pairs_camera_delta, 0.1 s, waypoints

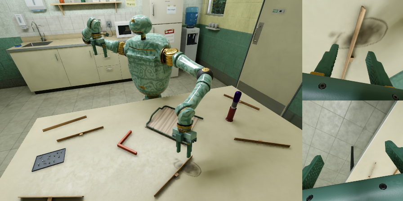R -391 -358 1125, 4 83 56, 81 30 -50, 110. L 161 257 718, 2 97 22, 66 15 -74, 50. Base. Camera 692, -3 -83 -55

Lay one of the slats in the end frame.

R: position x=+0 y=+0 z=+0 | L: position x=+21 y=+25 z=+14 rotation rx=+2.6 ry=-1.2 rz=+2.1 grip=-5 | base forward=+0 left=+0 turn_left=+0.0
